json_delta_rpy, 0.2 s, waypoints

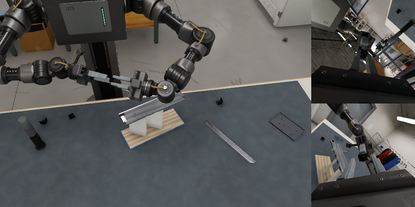R 494 72 345, 43 90 0, 45 -21 87, 48. L 512 107 346, -42 -91 0, 79 -36 -49, 18. Base. Camera 1236 157 1099, -61 10 -78, 15 99 1

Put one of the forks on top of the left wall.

{"right": {"position": {"x": -13.0, "y": -25.5, "z": -0.4}, "rotation": {"roll": 0.9, "pitch": -0.7, "yaw": 3.5}}, "left": {"position": {"x": 3.0, "y": 11.0, "z": -1.9}, "rotation": {"roll": 0.5, "pitch": -2.6, "yaw": 4.0}, "grip": 0.12}}
